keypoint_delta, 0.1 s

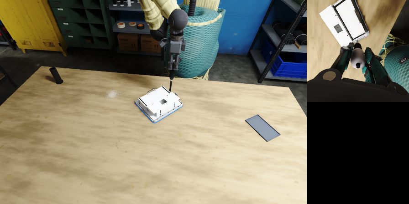R 104 518 759, -1 100 0, 14 0 99, 33. Base. Camera 750, 0 73 68, 100 1 0

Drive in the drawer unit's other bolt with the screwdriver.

R502504494502501509499501490 B500500500
